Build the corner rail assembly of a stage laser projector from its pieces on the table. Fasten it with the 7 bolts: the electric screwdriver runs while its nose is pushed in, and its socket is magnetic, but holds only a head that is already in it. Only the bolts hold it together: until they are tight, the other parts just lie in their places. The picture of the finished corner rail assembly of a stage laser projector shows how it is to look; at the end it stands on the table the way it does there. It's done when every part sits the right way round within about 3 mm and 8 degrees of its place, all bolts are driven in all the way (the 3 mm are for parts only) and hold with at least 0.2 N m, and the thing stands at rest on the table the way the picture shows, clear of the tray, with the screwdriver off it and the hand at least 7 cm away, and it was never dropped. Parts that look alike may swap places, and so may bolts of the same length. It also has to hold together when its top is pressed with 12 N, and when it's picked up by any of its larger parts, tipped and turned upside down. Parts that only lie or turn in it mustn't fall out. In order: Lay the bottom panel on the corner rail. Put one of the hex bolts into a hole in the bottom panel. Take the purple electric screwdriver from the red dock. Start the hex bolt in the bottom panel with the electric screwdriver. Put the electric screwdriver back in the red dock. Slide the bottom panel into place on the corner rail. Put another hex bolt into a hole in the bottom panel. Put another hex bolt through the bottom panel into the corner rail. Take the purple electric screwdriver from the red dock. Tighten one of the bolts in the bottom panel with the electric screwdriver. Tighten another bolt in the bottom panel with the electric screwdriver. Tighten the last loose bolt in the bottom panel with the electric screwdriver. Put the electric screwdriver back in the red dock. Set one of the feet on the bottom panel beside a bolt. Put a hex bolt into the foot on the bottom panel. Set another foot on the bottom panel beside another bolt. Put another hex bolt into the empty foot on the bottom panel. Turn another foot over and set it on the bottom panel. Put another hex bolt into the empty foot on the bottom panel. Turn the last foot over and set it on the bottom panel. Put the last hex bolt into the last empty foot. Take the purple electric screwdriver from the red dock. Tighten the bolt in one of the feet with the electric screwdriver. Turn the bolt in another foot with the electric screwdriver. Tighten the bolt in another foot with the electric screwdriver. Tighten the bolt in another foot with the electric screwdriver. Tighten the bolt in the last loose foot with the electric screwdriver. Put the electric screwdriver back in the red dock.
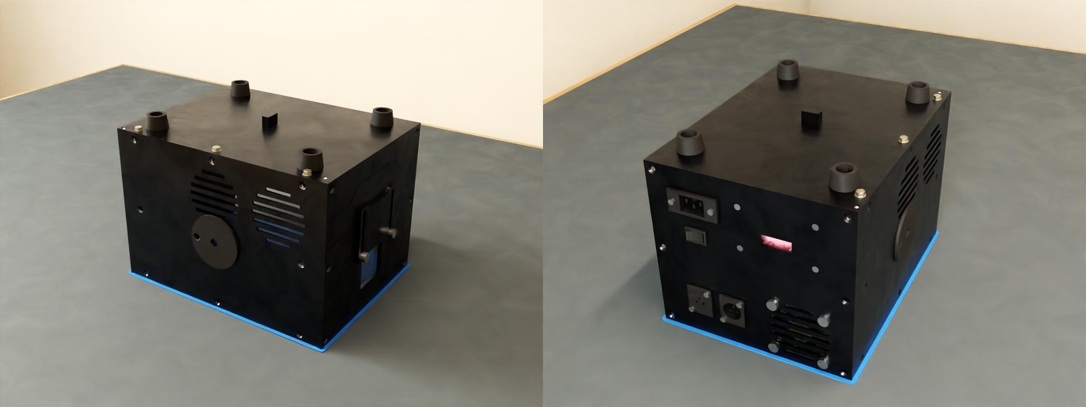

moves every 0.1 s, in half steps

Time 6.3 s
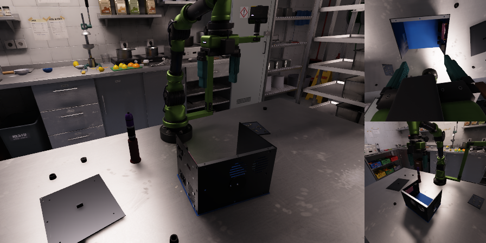C525 R526540399501600500409500458094e498503468

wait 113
R497500499500502500500
R493500497502510499500
R489502493503520498460
R478506487507532496460
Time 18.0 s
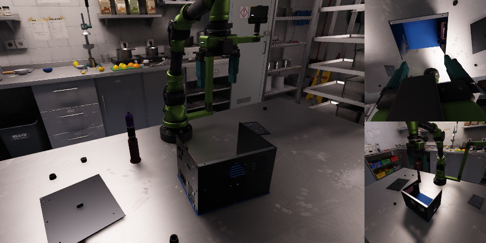C525 R524541398501600501406501465094e498504468

R472510484509542495460
R465516481510552497500
R461520479510558497500
R459524478511560495460
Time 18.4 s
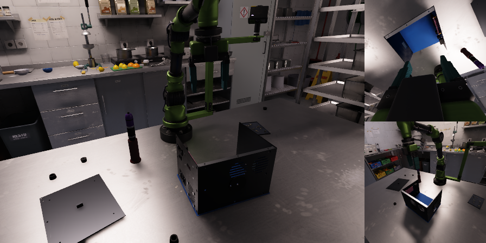C525 R519543395505600506400505495076e498505464

R459526478512560497461
R458528477511562498500
R458528477511562498500
R455530480512560500500
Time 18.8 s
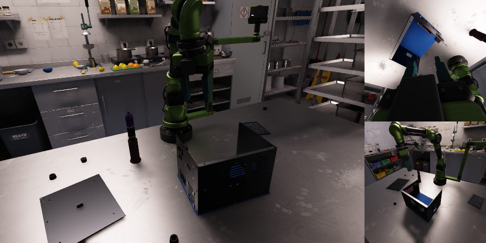C525 R509549389512599511411506545042e496507459

R455532480510560501500
R454532481510562501500
R454534481510562501500
R453534480511560503500
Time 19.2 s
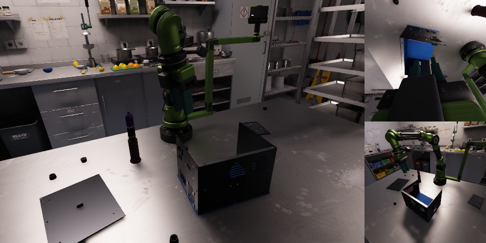C525 R499556385517598512440500580030e495509454

R453534480511560503500
R451532481511560503500
R449534482511560503500
R449534482510560505500
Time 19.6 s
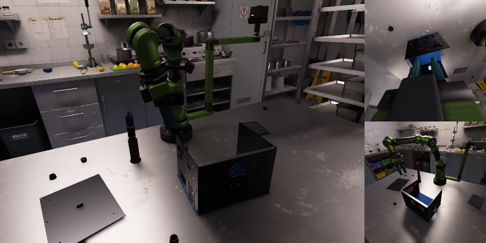C525 R489564380521597513480492598030e493512449

R448534484510562505500
R448536484510562505500
R447538483509560506500
R446538484509560506500
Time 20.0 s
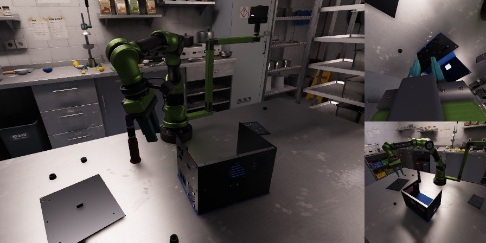C525 R478571377522597510525484595030e492515443

R444538485509560506500
R444538485509560506500
R444540485509560506500
R442540489509562506500
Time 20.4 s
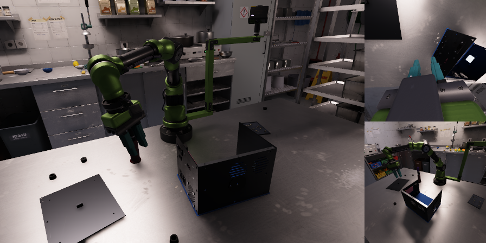C525 R466580373521597507565480574030e490520437

R442540489510562508500
R440542490508560509500
R438544491507560508500
R438544491507560508500
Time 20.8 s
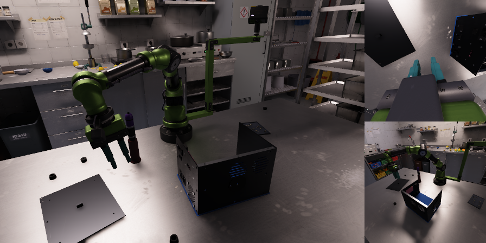C525 R453589371519598504591481536030e487526431

R438544491508560509500
R438546493506560510500
R436546495503560510500
R432548497503560510500
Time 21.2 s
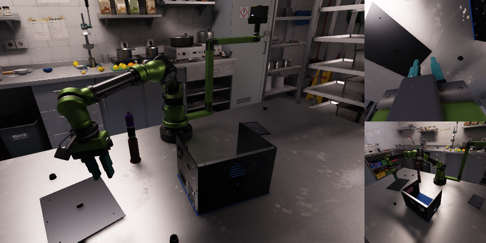C525 R441597369514599502599486498030e483534425

R431550498503560510500
R432552499503560510500
R434552500503558510500
R434552500503556510500
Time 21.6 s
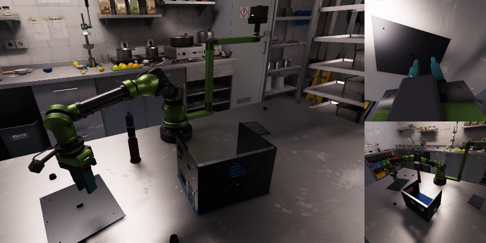C525 R425609369508600500587494450030e478544421

R439552500502552511500
R447548502501544509500
R457540503500534507500
R471530502500524504500
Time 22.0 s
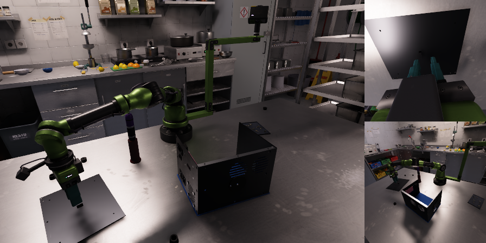C525 R414619369502600500566499425030e472553418

R482520501500514504500
R491510501499506503500
hold
R500500500500502500500
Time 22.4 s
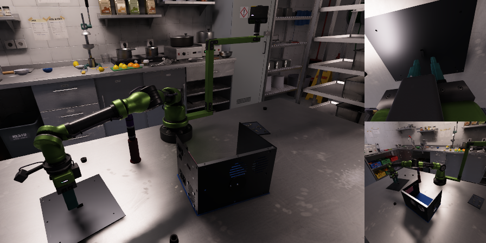C525 R411622369500600500561500421030e471555417

R500500500
hold
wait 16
R501502502
R503506505
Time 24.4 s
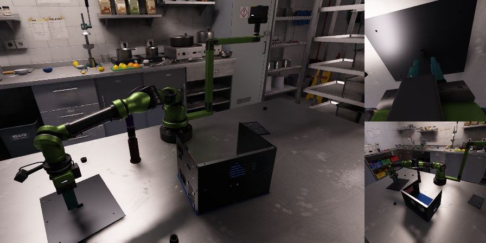C525 R411622369500600500560500420030e471555417

R506512510500498500500
R508518514
R508522514
R506520510
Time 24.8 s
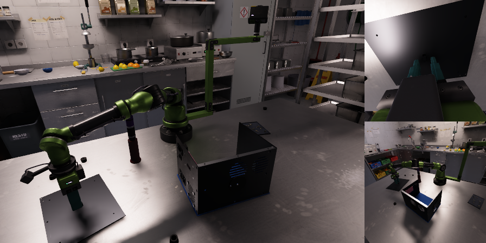C525 R413626371500600500561500421030e474555417

R503516505
R501510502
R501506502
hold
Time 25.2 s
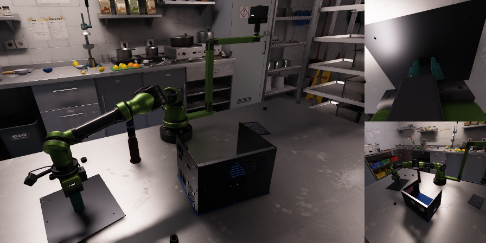C525 R413628372500600500561500421030e475555417

hold
R500500500500500500470
hold
hold
hold
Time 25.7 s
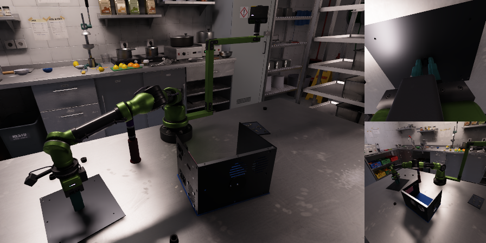C525 R413628372500600500561500421019e475555417

hold
R498500501
hold
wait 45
R497496499
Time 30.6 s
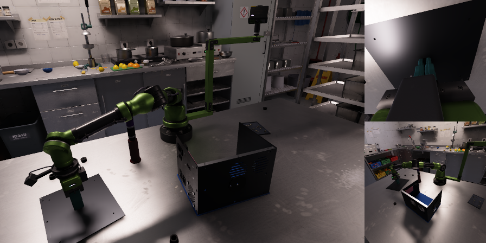C525 R413628372500600500561500421007e475555417

R499490498
R502478499
R503466498
R509450499
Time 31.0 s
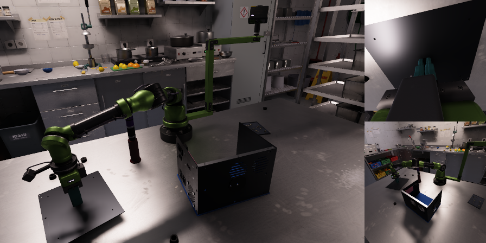C525 R413625372500600500561500421007e475554417

R518436499500496500500
R527426498500492500500e522466510
R538418498502488499500
R550414498502486499500
